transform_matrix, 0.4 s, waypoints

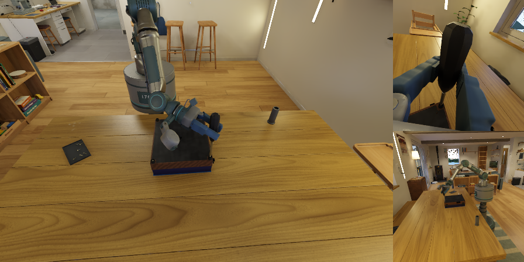R 743 344 1011, 48 83 -30, 86 -50 -2, 31. Base. Camera 1224 226 1467, -74 7 -67, 7 100 2
matrix: 0.168 0.863 0.476 0.743 0.248 -0.504 0.827 0.344 0.954 -0.021 -0.299 1.011; gripper: 0.031
base: 0.000 0.000 0.000

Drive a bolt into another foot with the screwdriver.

matrix: 0.170 0.863 0.475 0.743 0.248 -0.505 0.827 0.345 0.954 -0.023 -0.300 1.008; gripper: 0.000
